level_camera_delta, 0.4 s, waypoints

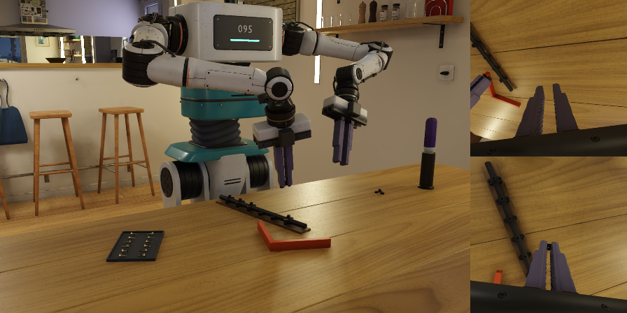R 124 281 1059, 11 94 33, 96 -19 19, 7. L 288 250 1165, -16 86 -49, 84 38 38, 16. Base. Camera 379, 0 20 98, 100 0 0

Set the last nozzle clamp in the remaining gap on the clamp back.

R467515500478472499493 L525507518514471513500 B500500500
